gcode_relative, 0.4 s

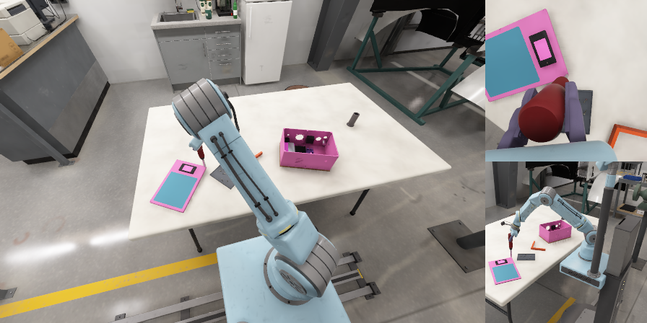R 649 211 961, 32 33 -89, 78 -63 5, 34. Base. Camera 14 165 1566, 61 -16 -78, -25 -97 0

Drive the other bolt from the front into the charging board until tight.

G91 G1 X-1.3 Y-1.0 Z17.5 A0.0 B0.0 C0.0 S0.0
